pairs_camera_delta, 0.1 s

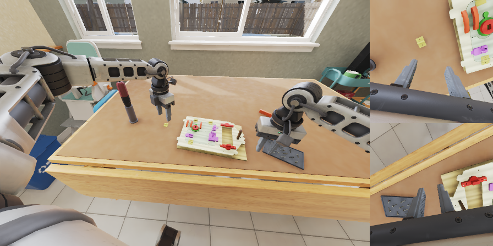R 282 92 437, 0 74 67, -95 -20 23, 26. L -96 -37 576, 0 75 66, 69 48 -54, 57. Base. Head 20 42. Camera 460, 0 -74 -67

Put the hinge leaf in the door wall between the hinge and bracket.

R: position x=+35 y=+12 z=-23 rotation rx=+0.0 ry=+1.5 rz=+1.3 | L: position x=-3 y=+1 z=+31 rotation rx=+0.5 ry=-14.3 rz=-12.9 grip=-8 | base forward=+0 left=+0 turn_left=+0.0
